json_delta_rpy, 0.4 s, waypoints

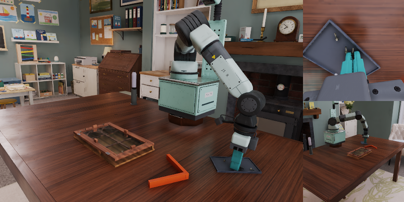R 282 410 16, 2 -9 -100, 98 20 0, 6. Camera 949 649 395, -70 -67 -25, -70 71 3

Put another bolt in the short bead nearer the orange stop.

{"arm": {"position": {"x": 5.0, "y": -8.8, "z": 41.8}, "rotation": {"roll": -2.4, "pitch": -0.3, "yaw": 0.0}, "grip": 0.00}}
